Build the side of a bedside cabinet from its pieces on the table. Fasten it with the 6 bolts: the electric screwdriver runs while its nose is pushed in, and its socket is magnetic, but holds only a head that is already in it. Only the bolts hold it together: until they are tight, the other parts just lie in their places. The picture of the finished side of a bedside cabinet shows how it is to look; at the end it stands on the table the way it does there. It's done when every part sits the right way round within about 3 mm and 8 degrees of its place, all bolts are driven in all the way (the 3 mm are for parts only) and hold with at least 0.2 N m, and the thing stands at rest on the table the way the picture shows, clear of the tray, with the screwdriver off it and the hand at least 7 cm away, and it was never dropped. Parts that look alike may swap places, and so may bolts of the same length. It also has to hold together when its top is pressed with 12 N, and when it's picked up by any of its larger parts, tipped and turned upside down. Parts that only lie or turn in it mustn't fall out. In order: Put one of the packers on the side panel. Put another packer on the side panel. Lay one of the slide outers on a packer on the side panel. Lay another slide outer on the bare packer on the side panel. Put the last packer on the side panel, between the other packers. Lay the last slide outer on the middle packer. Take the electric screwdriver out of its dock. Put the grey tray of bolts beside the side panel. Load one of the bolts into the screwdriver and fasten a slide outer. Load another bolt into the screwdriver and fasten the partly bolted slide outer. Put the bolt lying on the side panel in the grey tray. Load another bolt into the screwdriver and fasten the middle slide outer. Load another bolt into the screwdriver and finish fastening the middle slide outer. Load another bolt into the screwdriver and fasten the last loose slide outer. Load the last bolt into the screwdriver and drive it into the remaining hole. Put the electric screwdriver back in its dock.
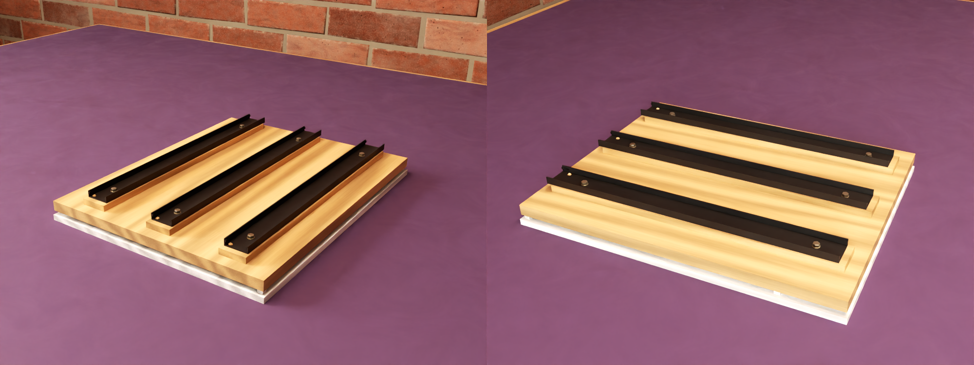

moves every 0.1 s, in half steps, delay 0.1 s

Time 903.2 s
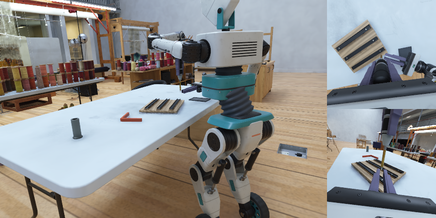C515 R533575656413514453453500588013e651555642 L529543652499600500562500579037e489486591

R509500505
R503500502
hold
hold
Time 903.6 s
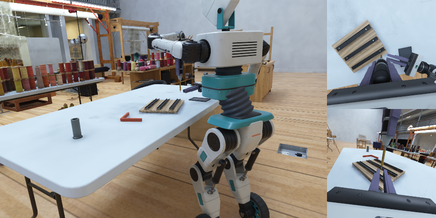C515 R536574657413514453452500588013e653554642 L529543652499600500562500579037e489486591

hold
hold
hold
hold
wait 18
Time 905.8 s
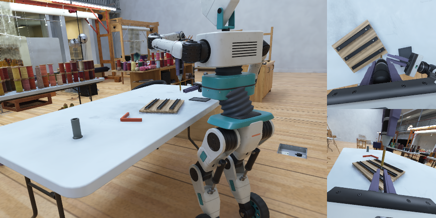C515 R536574657413514453452500588013e653554642 L529543652499600500562500579037e489486591

hold
hold
hold
hold
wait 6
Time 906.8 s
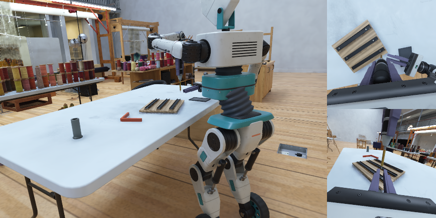C515 R536574657413514453452500588013e653554642 L529543652499600500562500579037e489486591

hold
hold
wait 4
R508498502 L498498492500504500500
R516496508 L494498482500510500500
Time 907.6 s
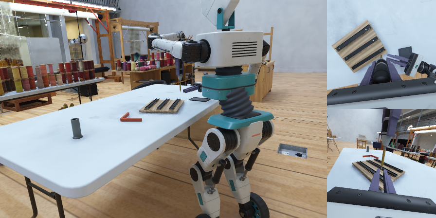C515 R536574657413514453452500588013e653554642 L529543652499600500562500578037e489486591

R530494516 L488500465500518500500
R542490523 L483504447498528499500
R556484531 L479508434498536499500e452502455
R565482535e537476508 L475508426498540499500
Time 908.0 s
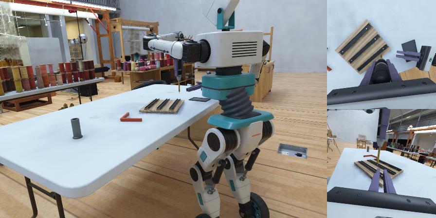C515 R544572661413514453453500588013e656553642 L526544643499600501575500567037e483487586

R570482535 L472506422500542500500
R569482537 L471506420500544500500
R562486533 L472508418497544501500
R553486528 L471508420497542501500
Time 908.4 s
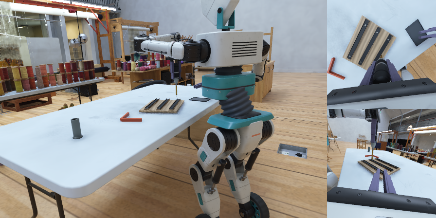C515 R559569670413514453453500588013e664548643 L520547625499600502592500539037e471488572

R539488521 L471508420497542501500
R525490513 L473508421498544499500
R512496507 L473510428498540499500
L476512436497536501500
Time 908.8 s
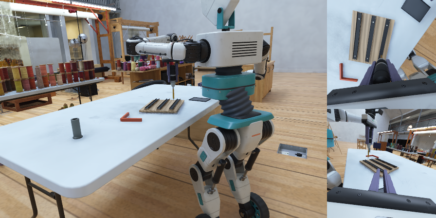C515 R567566674413514453453500588013e668545644 L513549608500600501600500507037e463491557

R500500500 L483514450497528501500
L490514466498518499500
L494512482500510500500
L497508493
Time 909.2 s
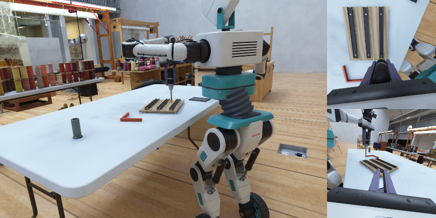C515 R567566674413514453452500588013e668545644 L510553598500600501599500488037e459495546

L501504498
hold
L500498500
hold
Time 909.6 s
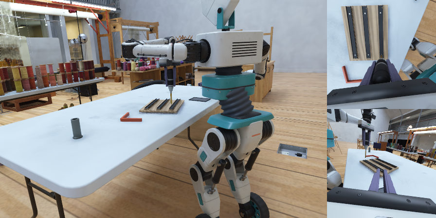C515 R567566674413514453452500588013e668545644 L510554598500600501599500487037e459495545

hold
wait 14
L502502501
L502506501
L503510499
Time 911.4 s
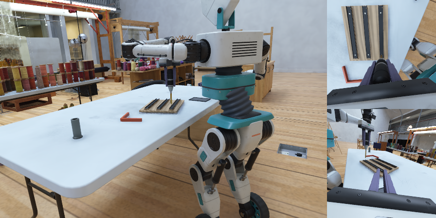C515 R567566674413514453452500588013e668545644 L510554598500600501599500488037e459495545

L501512498
L500510500
L500508500
L500506500
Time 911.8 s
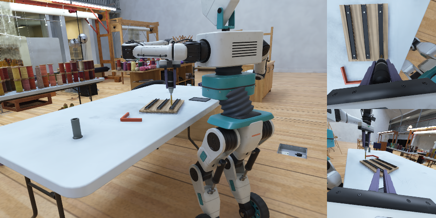C515 R567566674413514453452500588013e668545644 L510557598500600501599500488037e459497545

L500506500
L499502502
L499500502
L498498499
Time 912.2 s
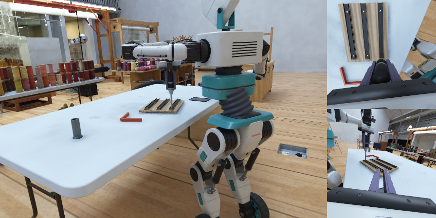C515 R567566674413514453452500588013e668545644 L510559598500600501599500487037e459498545

L500498496
L504496498
L507496500
L505498503
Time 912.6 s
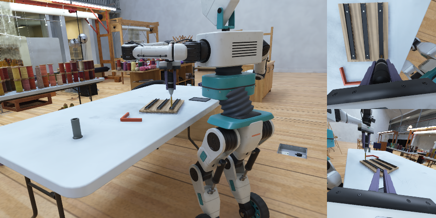C515 R567566674413514453452500588013e668545644 L510559598500600501599500488037e459498545

L500498504
L495498501
L492496498
L499496495
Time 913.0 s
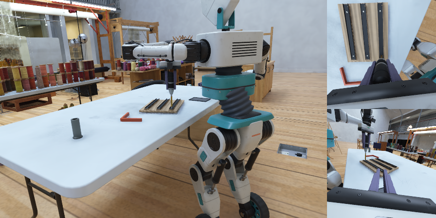C515 R567567674413514453452500588013e668545644 L510559598499600500599501487037e459498546

L504498493
L508498498
L508498502
L502500504
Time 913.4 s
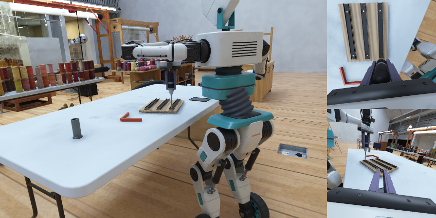C515 R567566674413514453452500588013e668545644 L510559597499600501599501488037e459498545

L497502501
L496502500
hold
hold
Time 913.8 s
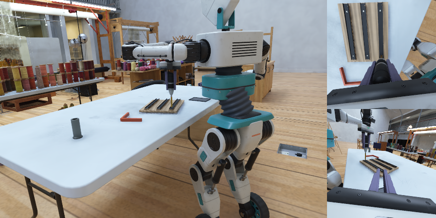C515 R567566674413514453452500588013e668545644 L510560598499600501599501487037e459498545

hold
hold
L500500500
L500502500
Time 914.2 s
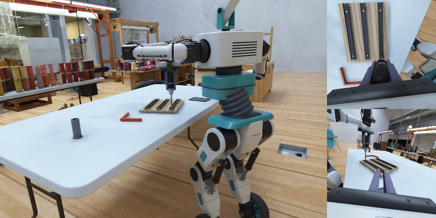C515 R567566674413514453452500588013e668545644 L510560598500600501599500488037e459498545

L499504502
L496502502
L498500499
L503500495
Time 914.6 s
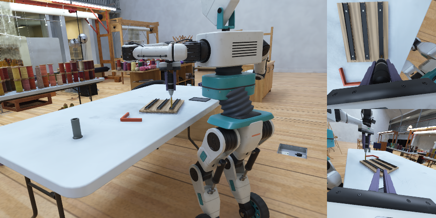C515 R567566674413514453452500588013e668545644 L510560598500600500599500487037e459498545

L505500496
L502500504
L500500504
L497500498
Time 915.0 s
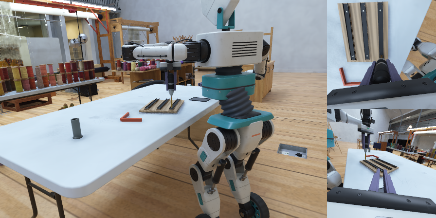C515 R567566674413514453452500588013e668545644 L510560598499600501599501488037e459498546

L497500493
L499500497
L502500501
hold
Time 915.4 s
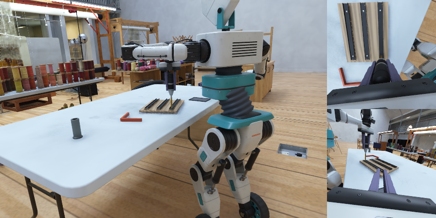C515 R567566674413514453452500588013e668545644 L510560598500600501599500488037e459499545

hold
hold
hold
hold
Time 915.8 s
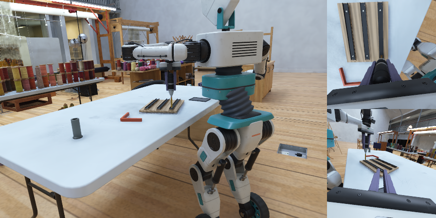C515 R567566674413514453452500588013e668545644 L510560598500600501599501488037e459499545

L500504500
L500506500
L500506500
L500506500
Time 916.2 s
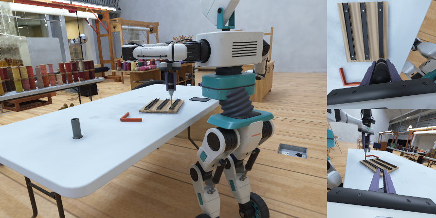C515 R567566674413514453452500588013e668545644 L510561598500600501599501488037e459499545

L500506500
L500506500
L500508500
hold
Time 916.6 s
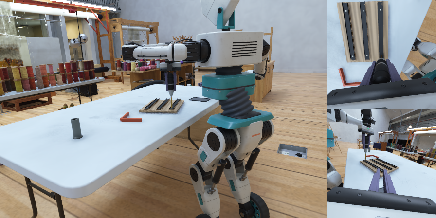C515 R567566674413514453452500588013e668545644 L510561598499600501599501488037e459499545

hold
hold
L500506500
hold
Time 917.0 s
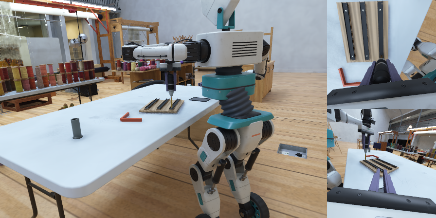C515 R567566674413514453452500588013e668545644 L510561598499600501599501488037e459499545

L500508500
hold
hold
hold
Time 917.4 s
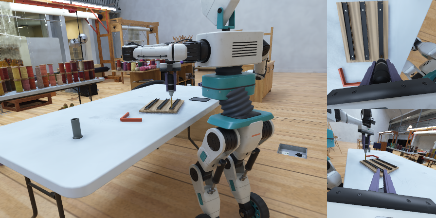C515 R567566674413514453452500588013e668545644 L510562598499600501599501488037e459499545

hold
hold
hold
L500506500
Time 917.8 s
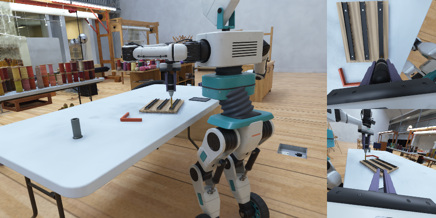C515 R567566674413514453452500588013e668545644 L510562598499600501599501488037e459499545

hold
hold
hold
L500506500
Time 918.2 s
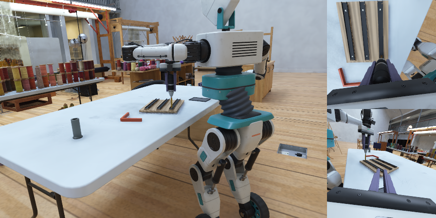C515 R567566674413514453452500588013e668545644 L510562598499600501599501488037e459499545

Le504566505
hold
hold
L500506500
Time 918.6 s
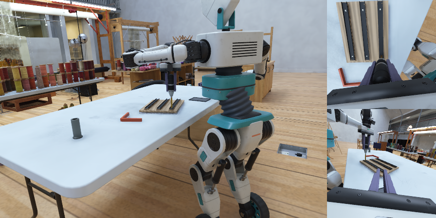C515 R567567674413514453452500588013e668545644 L510562598499600501599501487037e459507546

hold
hold
hold
L500508500
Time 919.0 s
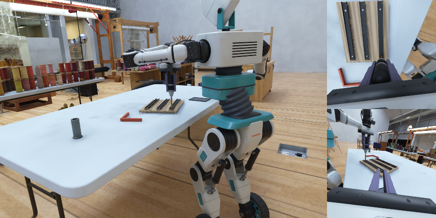C515 R567566674413514453452500588013e668545644 L510562598499600501599501488037e459507546

hold
L500506500
hold
hold
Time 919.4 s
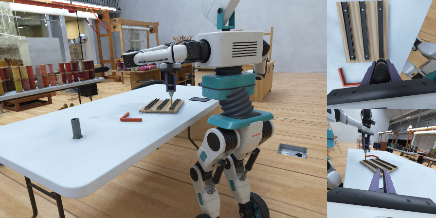C515 R567566674413514453452500588013e668545644 L510562598499600501599501488037e459507546

hold
L500508500
hold
hold
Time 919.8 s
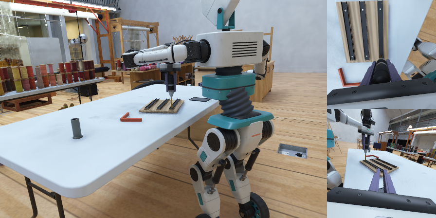C515 R567566674413514453452500588013e668545644 L510562598499600501599501487037e459508546

hold
hold
hold
hold
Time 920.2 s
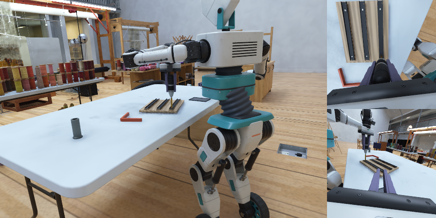C515 R567566674413514453452500588013e668545644 L510563598499600501599501487037e459508546

hold
hold
L500508500
hold
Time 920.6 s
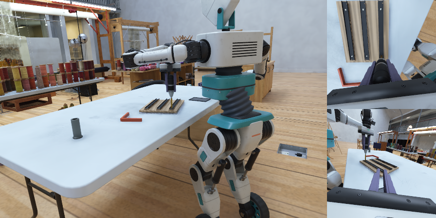C515 R567566674413514453452500588013e668545644 L510563598499600501599501489037e459508546

hold
hold
hold
Le505544503
